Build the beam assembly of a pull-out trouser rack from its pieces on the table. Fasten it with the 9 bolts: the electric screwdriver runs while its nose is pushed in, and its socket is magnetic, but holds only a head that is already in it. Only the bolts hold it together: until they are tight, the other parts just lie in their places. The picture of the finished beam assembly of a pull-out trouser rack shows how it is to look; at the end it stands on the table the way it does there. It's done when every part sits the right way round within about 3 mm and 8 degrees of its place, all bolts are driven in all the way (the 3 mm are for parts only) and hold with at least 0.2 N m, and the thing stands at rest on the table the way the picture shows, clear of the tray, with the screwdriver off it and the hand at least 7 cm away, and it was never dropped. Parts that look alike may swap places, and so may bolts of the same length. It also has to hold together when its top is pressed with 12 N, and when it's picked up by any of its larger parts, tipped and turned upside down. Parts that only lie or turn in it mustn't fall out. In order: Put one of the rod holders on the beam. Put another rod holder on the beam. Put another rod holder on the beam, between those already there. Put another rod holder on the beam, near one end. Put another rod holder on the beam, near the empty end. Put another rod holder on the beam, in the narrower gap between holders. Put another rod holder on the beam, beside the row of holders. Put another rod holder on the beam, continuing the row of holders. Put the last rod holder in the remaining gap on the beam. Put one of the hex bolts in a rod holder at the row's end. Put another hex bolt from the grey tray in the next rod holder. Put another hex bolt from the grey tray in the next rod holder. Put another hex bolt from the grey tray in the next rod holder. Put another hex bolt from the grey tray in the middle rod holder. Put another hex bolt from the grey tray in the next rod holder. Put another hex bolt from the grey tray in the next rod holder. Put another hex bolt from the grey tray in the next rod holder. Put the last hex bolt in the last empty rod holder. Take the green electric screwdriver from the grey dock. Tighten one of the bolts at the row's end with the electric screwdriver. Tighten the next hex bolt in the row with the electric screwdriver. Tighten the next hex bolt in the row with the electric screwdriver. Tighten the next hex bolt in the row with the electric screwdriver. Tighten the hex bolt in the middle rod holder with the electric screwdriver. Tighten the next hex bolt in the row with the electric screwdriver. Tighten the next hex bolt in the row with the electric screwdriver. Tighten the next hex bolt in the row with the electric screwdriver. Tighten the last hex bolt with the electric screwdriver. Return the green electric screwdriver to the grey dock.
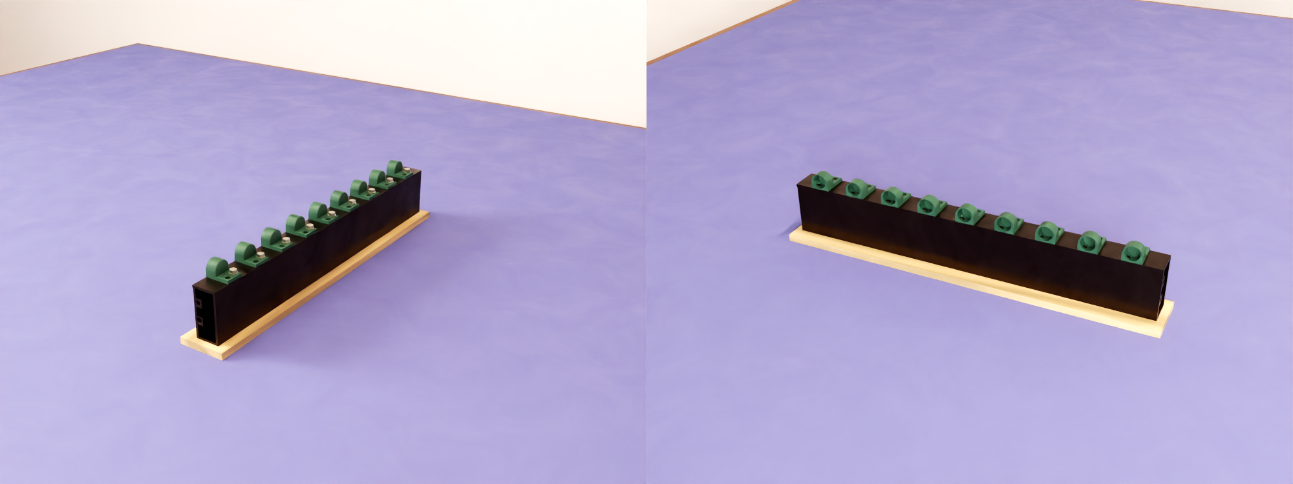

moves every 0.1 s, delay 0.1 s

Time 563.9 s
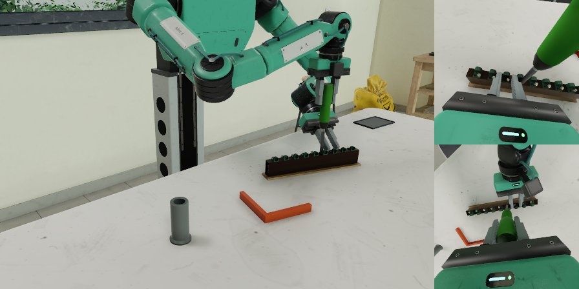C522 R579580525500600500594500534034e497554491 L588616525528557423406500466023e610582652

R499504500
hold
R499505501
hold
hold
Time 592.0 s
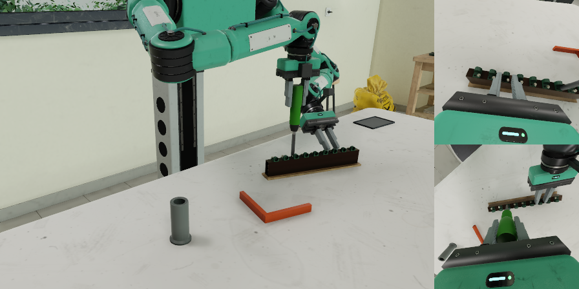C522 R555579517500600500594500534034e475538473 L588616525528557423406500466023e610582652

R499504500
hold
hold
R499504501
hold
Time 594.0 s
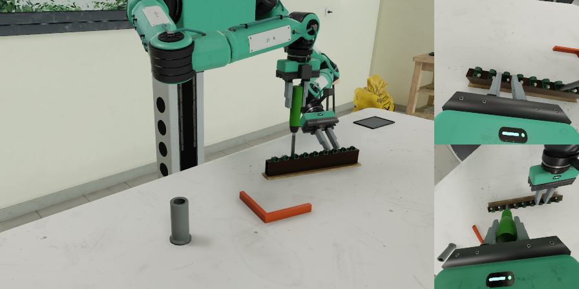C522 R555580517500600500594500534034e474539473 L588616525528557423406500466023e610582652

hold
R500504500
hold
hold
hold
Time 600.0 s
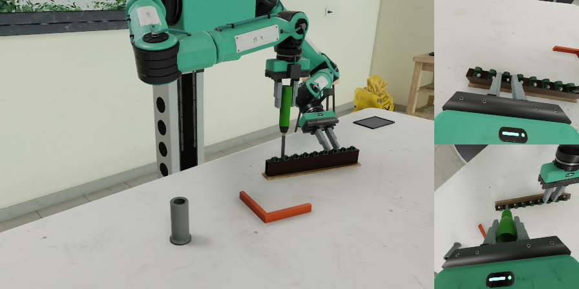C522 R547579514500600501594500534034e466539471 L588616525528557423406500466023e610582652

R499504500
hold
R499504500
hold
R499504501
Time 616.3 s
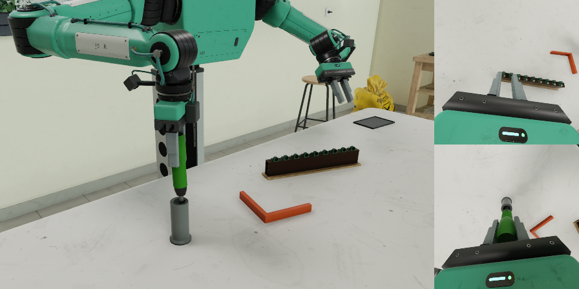C522 R480586430500600500518500598034e399526477 L600583541523571433406500467023e626558661

R499510501
R499508501
R500509501
hold
hold
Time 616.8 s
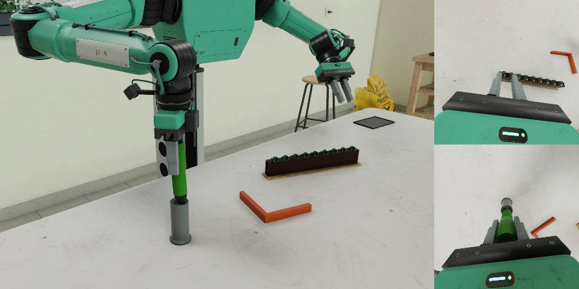C522 R480589430501600500518500598034e399527477 L600583542523571433406500467023e626558661

hold
hold
R499511501500500500530
R499516500
R500513500500499500500
hold
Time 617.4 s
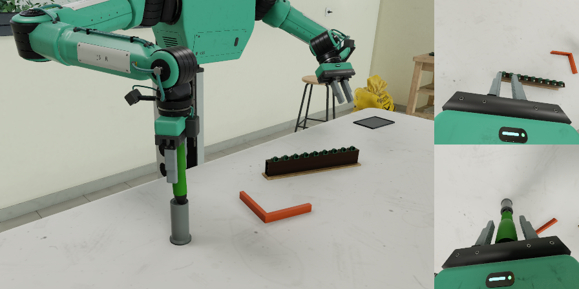C522 R480593430500600500518500598064e400528477 L600583541523571434406500467023e626558661

hold
hold
hold
hold
hold
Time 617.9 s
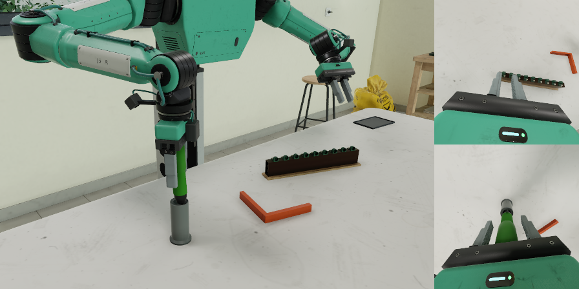C522 R480594430500600500517500598064e399528477 L600583541523571433406500467023e626558661

hold
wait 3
R500497501
R500493501
R500486501
R499477502
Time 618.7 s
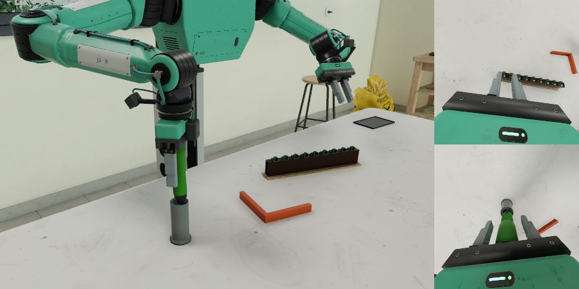C522 R480593430500600500517500598064e399528477 L600583541523571433406500467023e626558661

R499470502
R500466501
R501467501
R501471501
R500477501
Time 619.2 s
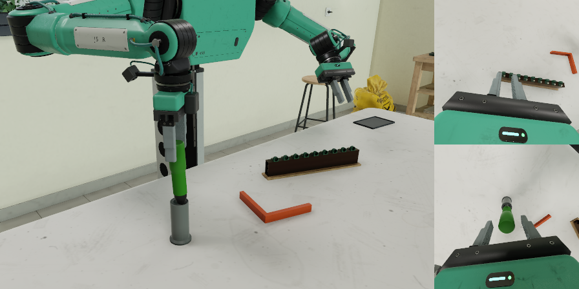C522 R480578430500600500517500598064e399524477 L600583541523571433406500467023e626558661

R500484501
R500491501
R500496501
hold
hold
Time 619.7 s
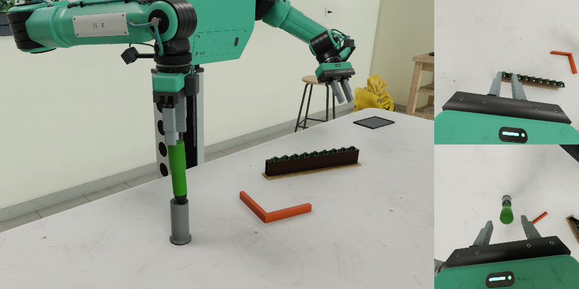C522 R480571430500600500517500598064e399523476 L600583541523571433406500467023e626558661

hold
hold
hold
hold
hold
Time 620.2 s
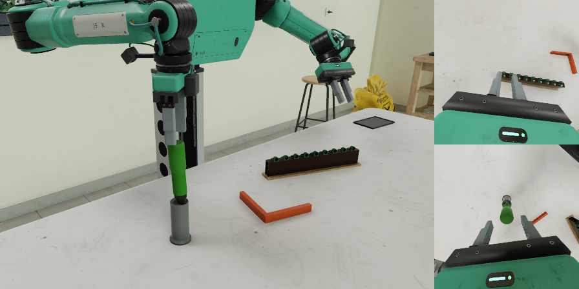C522 R480571430500600500517500598064e399523476 L600583541523571433406500467023e626558661

hold
hold
hold
hold
hold
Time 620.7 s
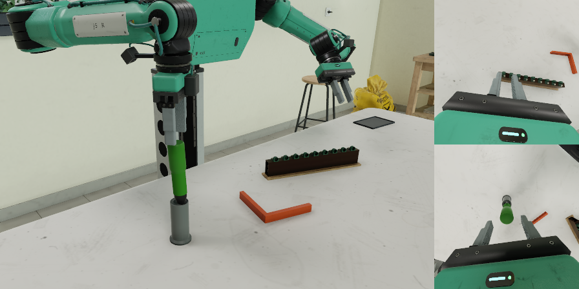C522 R480571430500600500517500598064e399523476 L600583541523571433406500467023e626558661

done
